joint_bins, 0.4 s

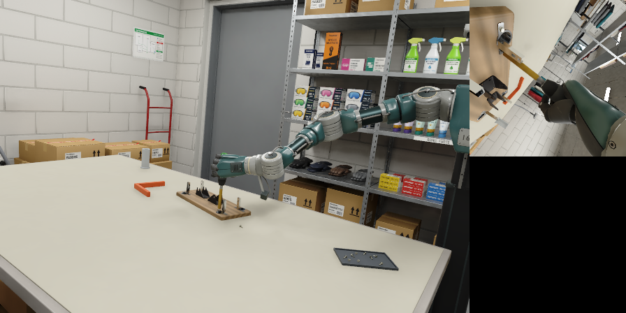R joints 49 62 -69 58 -8 -65 21, 517 -727 149, -35 -93 -13, 94 -33 -10, 0, tips 35 64 103, 20 38 67, 5 36 67, -9 33 63, -22 32 60. Torso joints 700. Base. Camera 1483 65 420, -79 -58 -18, -60 79 9

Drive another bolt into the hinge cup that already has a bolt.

129 125 126 126 123 124 125 0 128 128 128 128 128 128 128 128 128 128 128 128 128 128 128 128 128 128 128
